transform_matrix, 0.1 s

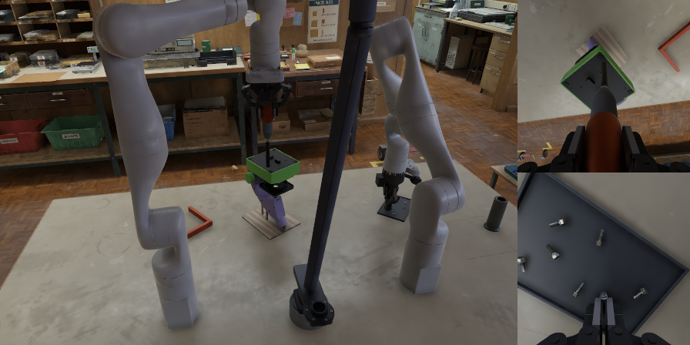R 397 -398 28, 0 0 -100, -99 16 0, 2. L 335 46 444, 31 -6 -95, 18 98 -1, 34. Camera -644 199 813, 86 -11 -50, -14 -99 -3
right matrix: -0.159 -0.987 -0.003 0.397 -0.987 0.159 0.001 -0.398 0.000 0.003 -1.000 0.028; gripper: 0.002
left matrix: -0.934 0.180 0.309 0.335 0.169 0.984 -0.061 0.046 -0.315 -0.005 -0.949 0.444; gripper: 0.034

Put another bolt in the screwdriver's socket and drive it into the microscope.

right matrix: -0.158 -0.987 -0.002 0.396 -0.987 0.158 0.002 -0.398 -0.002 0.002 -1.000 0.034; gripper: 0.000
left matrix: -0.934 0.180 0.309 0.336 0.168 0.984 -0.064 0.045 -0.315 -0.008 -0.949 0.443; gripper: 0.000
